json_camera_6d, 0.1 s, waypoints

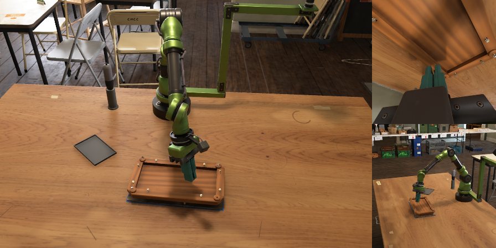R 13 160 984, 17 89 42, 61 -43 67, 6. Camera 830, 1 -79 -61
{"arm": {"position": [0.013, 0.160, 0.984], "rotation": [-0.777, -0.137, 0.614, 0.605, -0.429, 0.670], "gripper": 0.006}}

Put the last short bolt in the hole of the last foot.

{"arm": {"position": [0.033, 0.173, 0.980], "rotation": [-0.822, -0.016, 0.569, 0.510, -0.465, 0.723], "gripper": 0.000}}
